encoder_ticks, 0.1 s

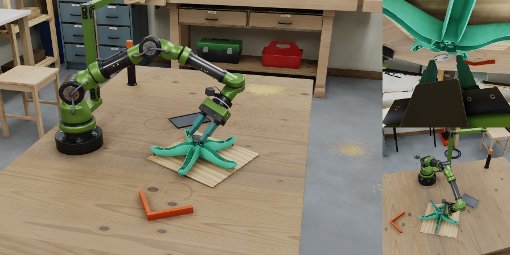R joints -18 57 -11 61 -62 123 -101, 446 1 93, -47 -56 -69, 87 -42 -26, 40. Camera 788 -1380 809, -23 87 -44, 97 25 -1
1841,2699,1920,2742,1340,3453,898,40

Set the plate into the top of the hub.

1841,2702,1921,2742,1342,3450,901,35
